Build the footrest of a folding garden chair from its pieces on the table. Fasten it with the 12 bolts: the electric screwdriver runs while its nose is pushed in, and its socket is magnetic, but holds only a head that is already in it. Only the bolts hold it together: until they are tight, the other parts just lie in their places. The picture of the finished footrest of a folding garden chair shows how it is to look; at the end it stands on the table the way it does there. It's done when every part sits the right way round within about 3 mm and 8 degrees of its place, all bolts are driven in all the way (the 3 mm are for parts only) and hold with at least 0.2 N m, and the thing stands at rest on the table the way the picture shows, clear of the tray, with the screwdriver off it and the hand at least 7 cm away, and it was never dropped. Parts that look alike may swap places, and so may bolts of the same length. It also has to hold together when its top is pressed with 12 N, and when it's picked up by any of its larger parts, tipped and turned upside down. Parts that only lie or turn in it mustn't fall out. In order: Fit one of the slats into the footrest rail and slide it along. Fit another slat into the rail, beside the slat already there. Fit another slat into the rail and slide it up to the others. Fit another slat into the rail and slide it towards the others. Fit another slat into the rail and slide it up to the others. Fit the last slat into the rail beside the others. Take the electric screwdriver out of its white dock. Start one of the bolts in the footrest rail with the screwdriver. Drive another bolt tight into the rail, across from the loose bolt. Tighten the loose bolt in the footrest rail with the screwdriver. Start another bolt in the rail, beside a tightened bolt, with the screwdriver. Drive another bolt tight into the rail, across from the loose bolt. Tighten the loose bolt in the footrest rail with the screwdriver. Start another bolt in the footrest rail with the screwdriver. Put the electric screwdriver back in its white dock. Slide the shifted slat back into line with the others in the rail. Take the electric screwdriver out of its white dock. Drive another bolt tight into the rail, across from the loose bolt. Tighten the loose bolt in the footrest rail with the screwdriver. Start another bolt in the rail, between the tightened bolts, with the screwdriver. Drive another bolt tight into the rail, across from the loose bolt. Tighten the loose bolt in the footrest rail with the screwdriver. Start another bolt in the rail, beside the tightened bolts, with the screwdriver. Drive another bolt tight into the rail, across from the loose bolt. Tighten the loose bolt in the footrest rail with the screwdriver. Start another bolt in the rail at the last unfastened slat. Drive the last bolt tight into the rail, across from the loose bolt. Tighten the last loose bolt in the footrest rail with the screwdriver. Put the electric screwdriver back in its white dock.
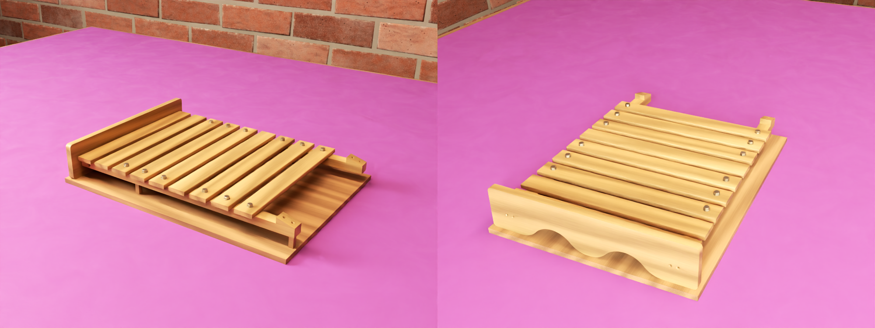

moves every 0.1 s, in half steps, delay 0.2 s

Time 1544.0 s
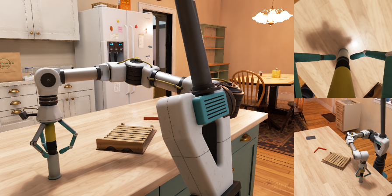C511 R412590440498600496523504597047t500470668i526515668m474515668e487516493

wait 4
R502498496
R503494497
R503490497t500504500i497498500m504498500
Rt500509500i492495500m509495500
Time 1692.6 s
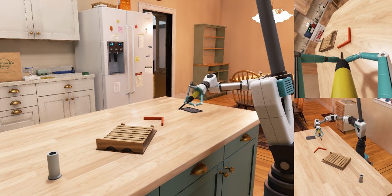C511 R560582620428548450536588532020t500483666i513507666m484508666e693546614

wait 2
Rm526481476
R492484484506502495500
R479470465513502487500i483489487
R461454436522504479500
R445450411527504473500
R434452394528504472500
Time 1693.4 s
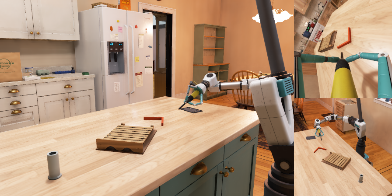C511 R559580618429550452538586534020t500483666i513507666m484508666e693545614

R429458388527502473500m527480476e418442520
R427466386525502474500
R427470386522502474500
R426476385521502475500
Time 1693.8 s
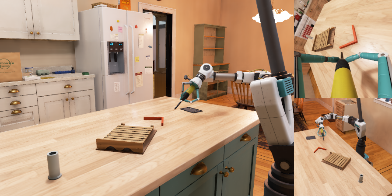C511 R548574601438569463552572546020t500483666i513507666m484508666e679534618

R425478383519500476500e369432499
R423478382519498476500
R425478380519498476500
R425480380519498476500e351428464
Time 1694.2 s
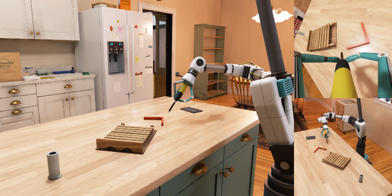C511 R537572585447579471561560552020t500483666i513507666m484508666e663526619

R425484380518498478500
R425486380518496478500
R428490381518496478500e351444423
R428494381517494476500
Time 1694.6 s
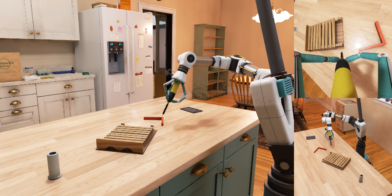C511 R524570564460589480568544559020t500483666i513507666m484508666e631511610

R427498379518494475500
R425502380518492475500e354468379
R425504380520492474500
R426506385520490471500
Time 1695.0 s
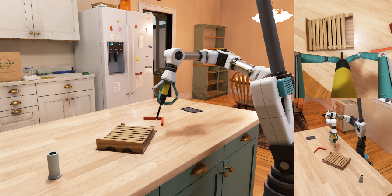C511 R514570547472595487570530565020t500483666i513507666m484508666e611505599

R427510389521488469500
R437518407518488472500
R450520427515490477500
R472514456510494487500
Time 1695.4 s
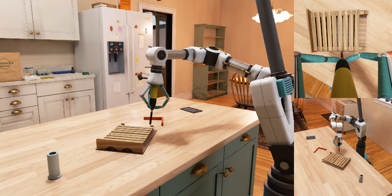C511 R501572526492600498569507572020t500483666i513507666m484508666e583503566

R488504479t500522485
hold
R504496502501500502500
hold
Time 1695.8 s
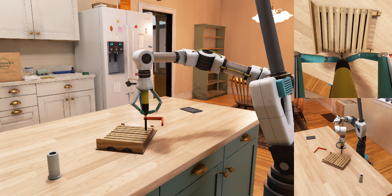C511 R496575519501600503567497574020t500483666i513507666m484508666e576506555

hold
hold
hold
hold
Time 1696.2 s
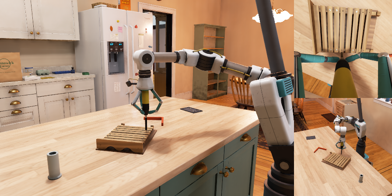C511 R496575520501600504567497574020t500483666i513507666m484508666e576506555

hold
hold
R502494499
hold
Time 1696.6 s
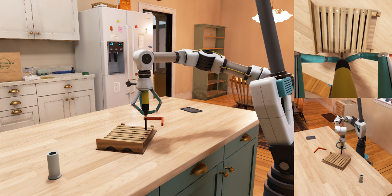C511 R496575519501600504567497574020t500483666i513507666m484508666e576506555

hold
Ri482490487
hold
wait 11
Rm527481476
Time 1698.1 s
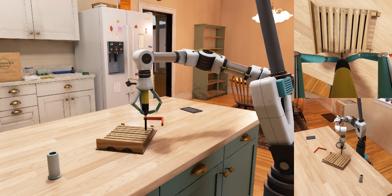C511 R496575519501600504567497574020t500483666i513507666m484508666e576506554

hold
R502498499
R500500500
R497504500498500501500
R497508500
R499508498
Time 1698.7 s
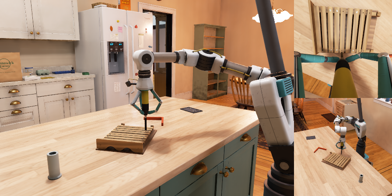C511 R495576520500600504567497574020t500483666i513507666m484508666e576506554

R500508500
R499508498
R502508499
R502506499
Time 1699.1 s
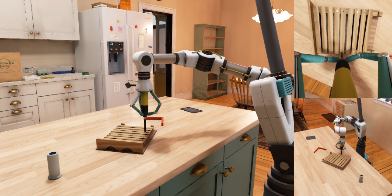C511 R495578520500600503567498574020t500483666i513507666m484508666e576507555

hold
R502500499
hold
R502500499
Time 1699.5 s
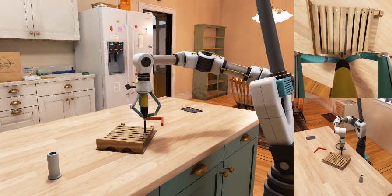C511 R495579520500600503567498574020t500483666i513507666m484508666e576508555

hold
R502498499
R502498499
R503500500
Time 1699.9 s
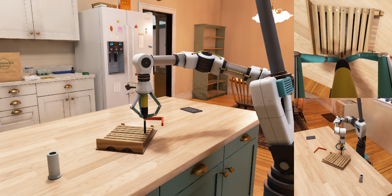C511 R495580520500600503567498574020t500483666i513507666m484508666e576508555

R503502500
R502496499
R502496499
hold
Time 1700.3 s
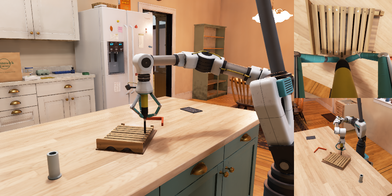C511 R495580520500600503567498574020t500483666i513507666m484508666e576508555

R502496499
hold
Rm527481475
Rm527481476
